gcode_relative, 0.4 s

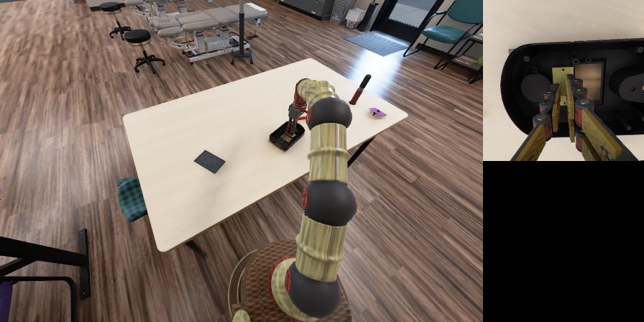R 770 -215 49, 0 0 -100, -61 79 0, 7. Base. Camera 53 179 793, 58 -8 -81, -13 -99 0

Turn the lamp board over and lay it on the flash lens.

G91 G1 X1.5 Y-1.7 Z-3.1 A0.0 B0.0 C0.0 S4.6
